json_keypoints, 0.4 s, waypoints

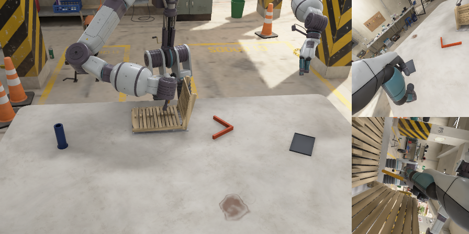R 345 -112 174, -26 89 -38, -97 -23 11, 0, tips 86 117 97, 31 56 100, 7 49 86. L 604 418 234, 0 0 -100, -71 71 0, 16, tips 24 -33 133, 26 -84 135, 9 -55 93. Base. Camera 1711 -815 966, -75 37 -54, 44 90 0
{"right": {"points": [375.3, -218.7, 218.9, 354.4, -109.5, 172.7, 335.0, -114.1, 174.9], "thumb": [86.1, 116.6, 97.4], "index": [31.3, 55.9, 100.0], "middle": [6.7, 48.6, 86.5]}, "left": {"points": [603.7, 417.6, 353.9, 591.3, 430.5, 233.9, 616.8, 405.2, 234.0], "thumb": [24.0, -32.9, 133.4], "index": [25.6, -84.0, 135.2], "middle": [8.9, -54.5, 92.8]}, "base": [0.0, 0.0, 0.000]}

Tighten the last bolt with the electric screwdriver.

{"right": {"points": [328.0, -209.4, 232.6, 321.1, -101.5, 179.5, 301.9, -106.2, 176.4], "thumb": [83.3, 117.6, 98.3], "index": [31.6, 55.5, 94.3], "middle": [7.4, 51.1, 80.9]}, "left": {"points": [603.2, 416.4, 354.1, 591.1, 429.8, 234.2, 616.4, 404.7, 234.1], "thumb": [23.9, -32.8, 133.4], "index": [25.7, -84.1, 135.2], "middle": [8.9, -54.5, 92.9]}, "base": [0.1, -0.7, 0.001]}
